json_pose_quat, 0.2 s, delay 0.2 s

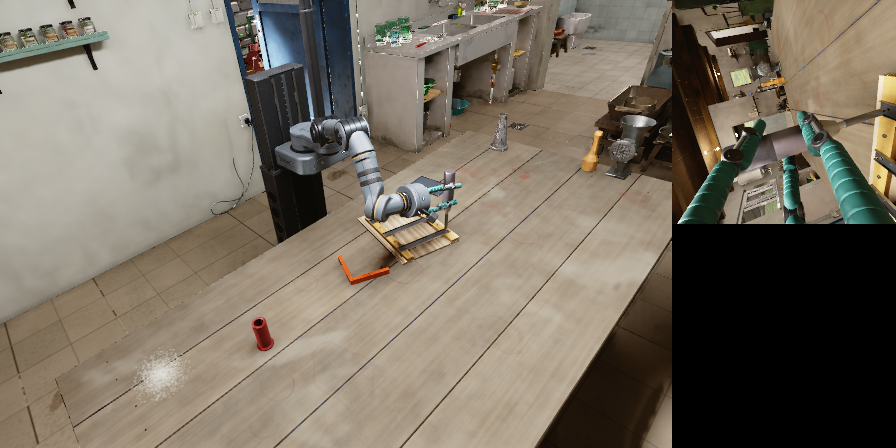R 680 88 943, 19 96 -22, 45 -29 -84, 52. Base. Camera 1296 -894 1657, -64 51 -58, 67 73 -10
{"arm": {"position": [0.680, 0.088, 0.943], "rotation": [0.583, -0.772, -0.127, -0.220], "gripper": 0.052}, "base": [0.000, 0.000, 0.000]}

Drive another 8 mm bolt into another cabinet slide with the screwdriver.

{"arm": {"position": [0.681, 0.085, 0.942], "rotation": [0.584, -0.771, -0.126, -0.220], "gripper": 0.012}}
